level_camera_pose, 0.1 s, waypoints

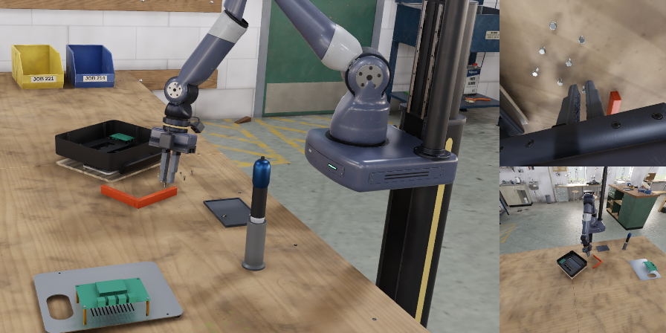R -162 641 1679, -10 97 -22, 92 0 -39, 11. Base. Camera 664, 3 33 94, 100 -8 0
R459660670490597478592500461011 B500500500

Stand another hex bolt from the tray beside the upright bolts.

R461659669490597477592500460015 B500500499
